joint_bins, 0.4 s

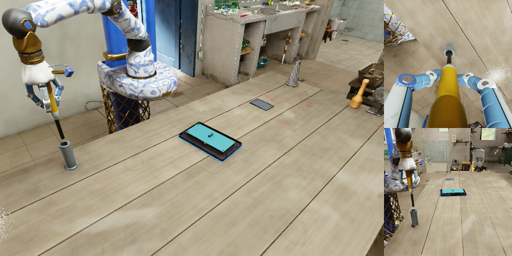R joints 48 47 -28 56 20 83 -3, 339 -507 267, -2 4 -100, 37 -93 -4, 19, tips 0 -20 146, 9 17 145, -13 5 145. Torso joints 530. Base. Camera 1153 -641 679, -60 56 -57, 66 75 4

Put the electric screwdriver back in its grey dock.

126 133 131 150 130 101 124 50 128 128 128 128 128 128 128 129 129 128 128 128 128
